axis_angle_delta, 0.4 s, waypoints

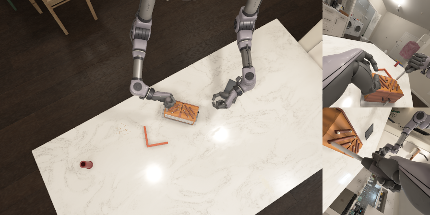R 514 -156 260, 84 47 -26, -51 86 -8, 0, tips 64 96 78, 20 32 76, 5 29 63, -10 28 59, -27 39 71. L 440 68 202, -7 -93 -36, -99 10 -6, 1, tips 15 -35 108, 22 -58 109, 5 -44 74, -11 -40 66, -27 -38 59. Base. Camera 820 -215 1358, -29 0 -96, 2 100 0

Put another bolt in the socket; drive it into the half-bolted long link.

right position: -0.1 0.0 -0.4; thumb: 0.1 -0.1 0.2; index: 0.0 0.0 -0.5; middle: 0.0 0.2 -0.4; ring: 0.0 0.1 -0.3; little: 0.0 0.0 -0.2
left position: 0.0 0.0 0.0; gripper: 0.1; thumb: 0.0 -0.1 0.0; index: 0.0 0.0 0.0; middle: 0.0 0.0 0.0; ring: 0.0 0.0 -0.1; little: 0.0 0.0 -0.1
